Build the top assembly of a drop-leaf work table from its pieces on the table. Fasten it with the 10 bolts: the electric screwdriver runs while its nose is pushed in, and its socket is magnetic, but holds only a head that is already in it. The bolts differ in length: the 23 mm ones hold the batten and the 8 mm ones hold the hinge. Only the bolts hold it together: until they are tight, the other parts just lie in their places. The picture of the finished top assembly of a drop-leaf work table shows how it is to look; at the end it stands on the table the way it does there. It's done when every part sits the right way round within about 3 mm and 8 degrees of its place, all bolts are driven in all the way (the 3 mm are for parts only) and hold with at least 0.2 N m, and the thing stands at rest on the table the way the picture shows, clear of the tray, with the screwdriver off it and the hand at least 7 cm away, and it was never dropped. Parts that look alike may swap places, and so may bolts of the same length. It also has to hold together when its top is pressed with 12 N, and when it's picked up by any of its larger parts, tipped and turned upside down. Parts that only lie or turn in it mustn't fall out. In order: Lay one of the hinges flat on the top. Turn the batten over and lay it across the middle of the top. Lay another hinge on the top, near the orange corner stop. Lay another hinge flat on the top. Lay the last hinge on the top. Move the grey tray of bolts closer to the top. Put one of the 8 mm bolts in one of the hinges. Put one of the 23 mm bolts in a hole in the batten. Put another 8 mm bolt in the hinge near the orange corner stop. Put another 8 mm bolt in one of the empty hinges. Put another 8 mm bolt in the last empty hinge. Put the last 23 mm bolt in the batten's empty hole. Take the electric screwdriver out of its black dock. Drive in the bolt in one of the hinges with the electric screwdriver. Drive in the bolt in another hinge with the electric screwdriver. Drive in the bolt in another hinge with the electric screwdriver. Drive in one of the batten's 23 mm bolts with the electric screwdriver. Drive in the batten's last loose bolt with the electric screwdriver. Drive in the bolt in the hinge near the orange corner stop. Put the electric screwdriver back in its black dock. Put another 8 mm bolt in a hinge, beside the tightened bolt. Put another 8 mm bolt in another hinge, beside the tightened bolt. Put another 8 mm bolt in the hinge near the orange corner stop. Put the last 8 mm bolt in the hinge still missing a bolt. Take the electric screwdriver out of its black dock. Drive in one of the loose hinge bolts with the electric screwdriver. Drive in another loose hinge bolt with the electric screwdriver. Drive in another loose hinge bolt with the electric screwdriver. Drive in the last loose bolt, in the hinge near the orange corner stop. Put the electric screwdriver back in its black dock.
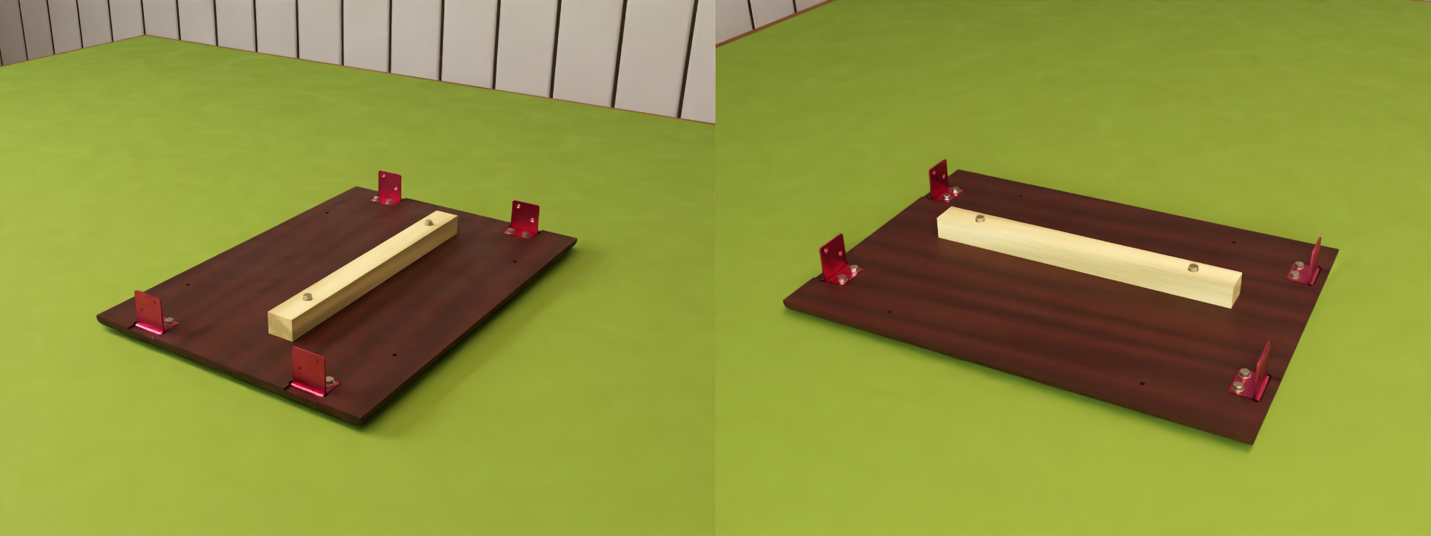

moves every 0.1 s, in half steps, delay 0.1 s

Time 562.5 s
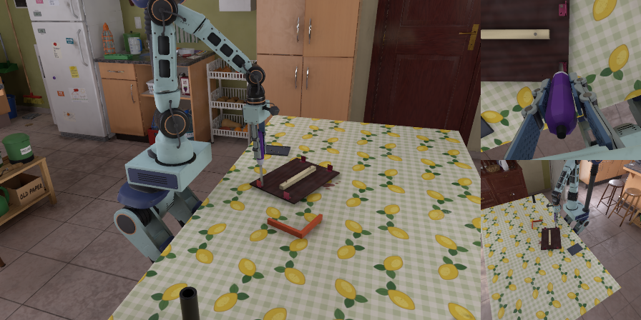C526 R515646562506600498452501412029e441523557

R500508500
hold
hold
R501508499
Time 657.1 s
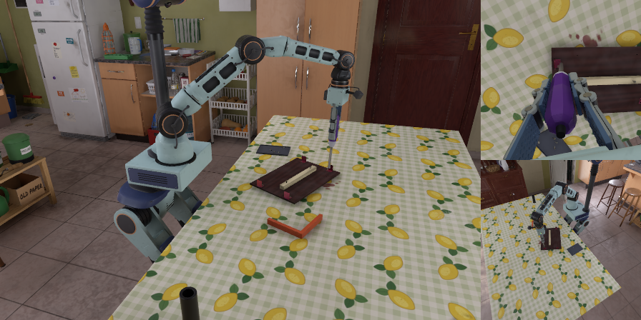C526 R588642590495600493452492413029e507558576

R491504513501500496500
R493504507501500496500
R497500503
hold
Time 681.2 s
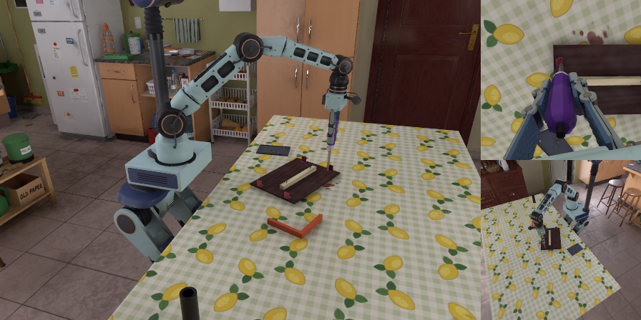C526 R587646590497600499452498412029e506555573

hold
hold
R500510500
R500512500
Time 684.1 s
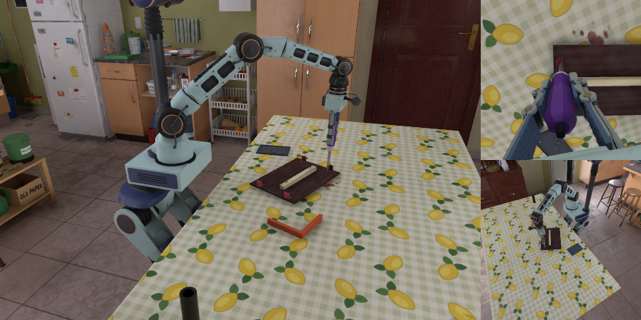C526 R587647590497600500452498412029e506555573

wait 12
R500508500
R500502500
R498500493503500500500
R496502483510500498500
R495504473517500496500
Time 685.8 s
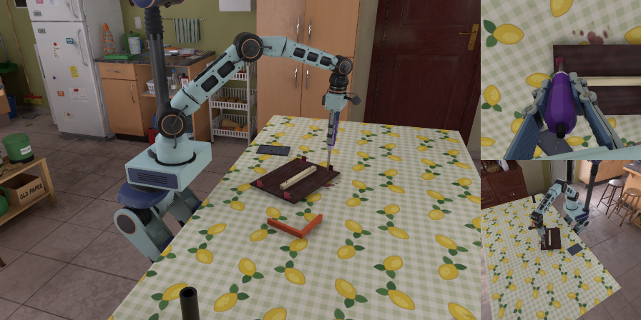C526 R587646590497600500452499412029e505555573

R491506465524500495500
R490506461527500495500
R491506462525500496500
R491510465524500495500
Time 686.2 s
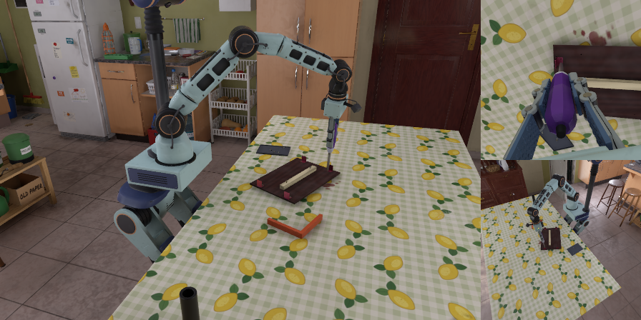C526 R585647583502598519452518414029e501549561

R491510465524500495500
R493506472518500498500
R496498483510500498500
R497494492503500500500
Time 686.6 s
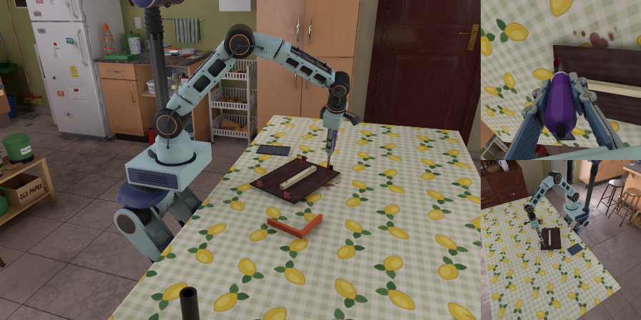C526 R583649576506592538454536419029e499547549

R500494497
hold
hold
hold
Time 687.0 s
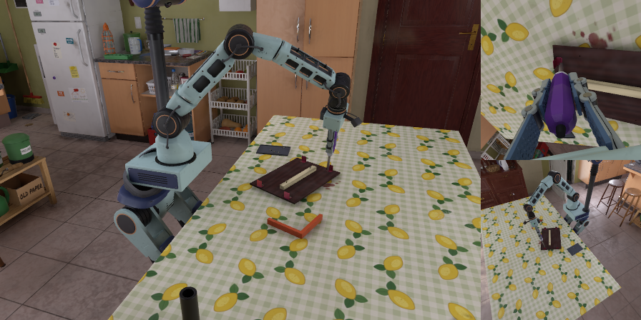C526 R583648575506592539454537420029e499547548

Re498500490
hold
hold
hold
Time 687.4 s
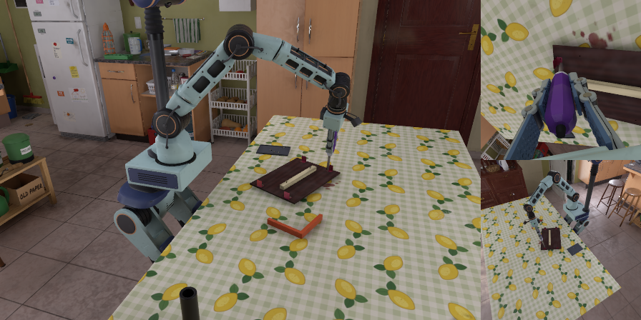C526 R583648575506592539454537420029e499547547

hold
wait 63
R499494499
R499486499
R497474503497500500500
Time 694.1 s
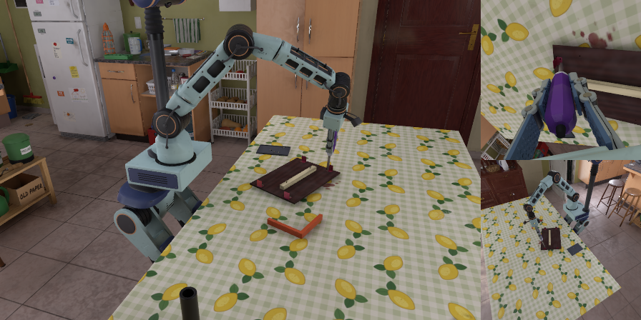C526 R583647575506592539454537420029e499547547

R495458512492500500500
R487448520483500501500
R473446530473500503500
R461452537465500506500
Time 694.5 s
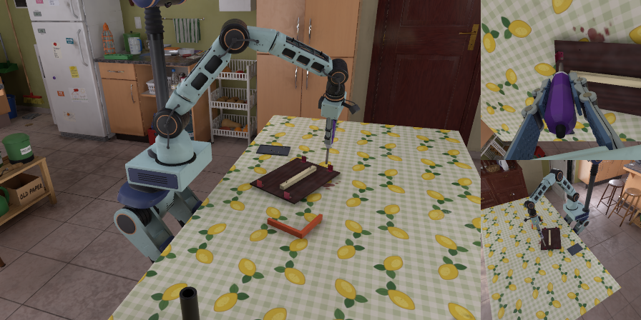C526 R581639578506595530453529417029e495543551

R452460540462500506500
R455478535466500504500
R461502524473500503500
R471516514483500504500
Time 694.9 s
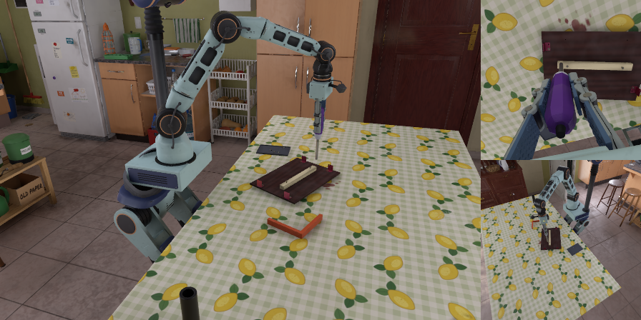C526 R571632586502600505453505412029e488538564

R486518506493500502500
R497514500
hold
R500500500
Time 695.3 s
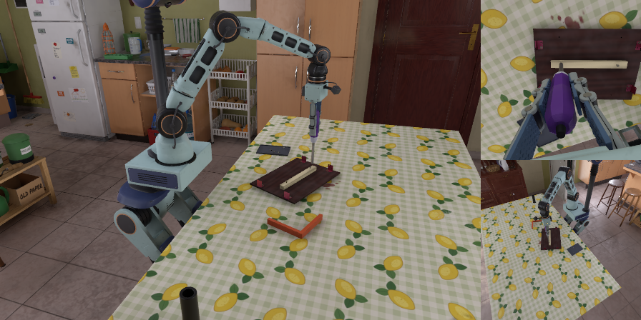C526 R569636587501600499452500412029e487538567

hold
hold
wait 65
R500500500500500503500
R503506503500500506500
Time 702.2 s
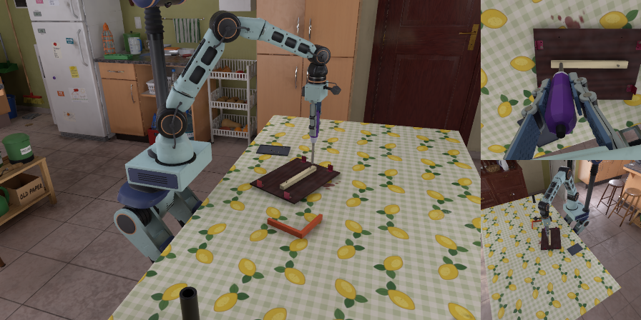C526 R569636587501600499453500412029e487538567

R506510505499500507500
R505512507498500509500
R503508506499500507500
hold
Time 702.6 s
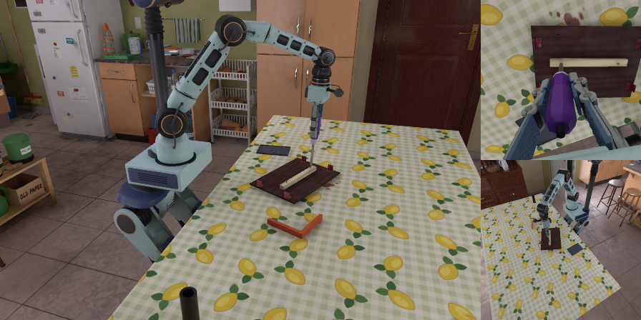C526 R570638588496600498453497412029e491541568

R500500500
hold
hold
hold
hold
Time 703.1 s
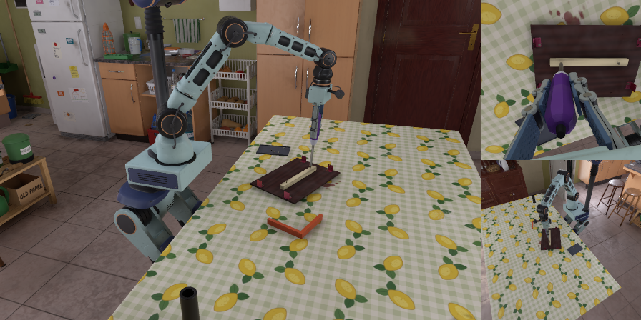C526 R570639588494600498453496412029e492542569

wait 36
R500502500
R500504500
R500504500
R499502499
R499502499
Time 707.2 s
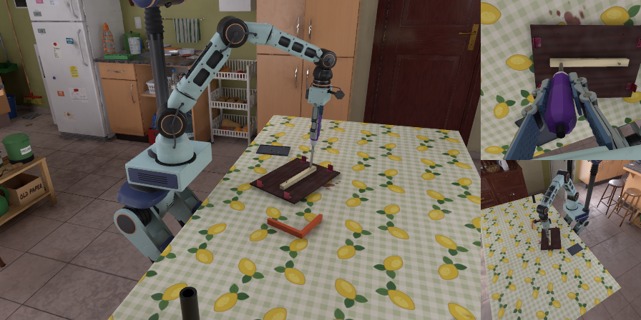C526 R570640588494600498453496412029e493542569

hold
hold
hold
hold
hold
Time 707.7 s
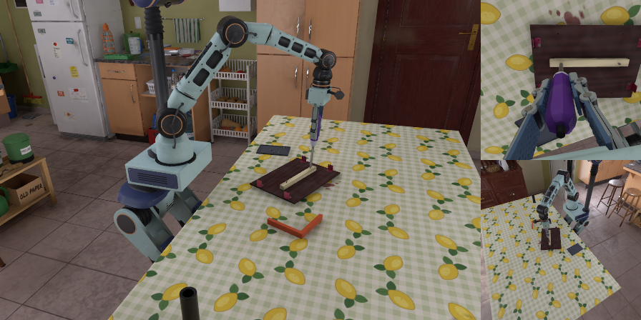C526 R570640588494600499453496412029e493542569

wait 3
R500504500
R500510500
R500512500
R500512500
R500512500
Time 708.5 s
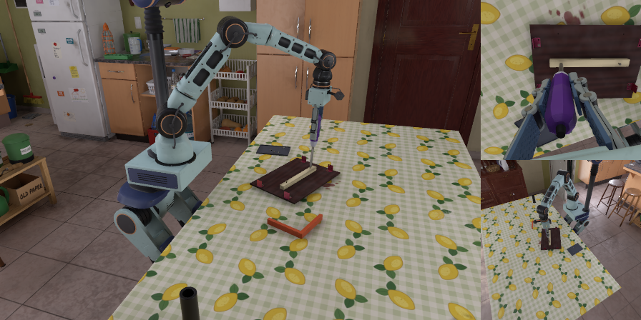C526 R570641588494600499453496412029e493542569

hold
hold
R499510499
hold
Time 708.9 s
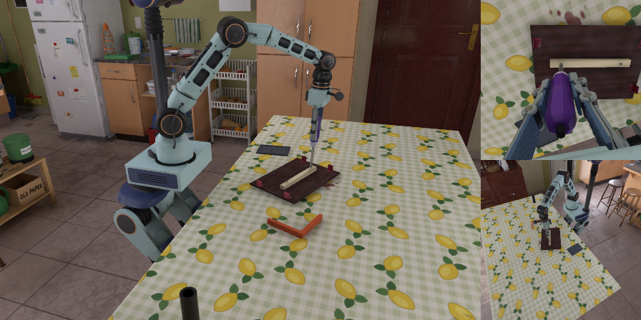C526 R570641588495600499453496412029e493542569

R500510500
hold
R500510500
hold
